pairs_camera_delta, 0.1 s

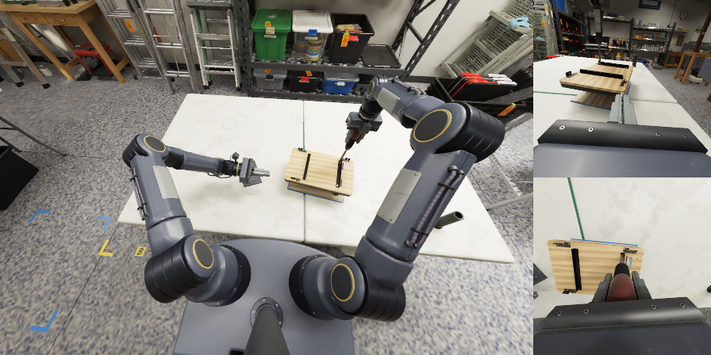R 359 -157 742, 0 53 85, 99 9 -5, 35. L 4 -19 812, 99 14 4, -10 85 -52, 2. Base. Camera 798, 0 -52 -85

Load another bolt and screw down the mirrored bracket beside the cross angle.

R: position x=-5 y=+0 z=-2 rotation rx=+0.3 ry=+1.2 rz=-0.7 grip=-34 | L: position x=+0 y=+0 z=+0 grip=-2 | base forward=+0 left=+0 turn_left=+0.0
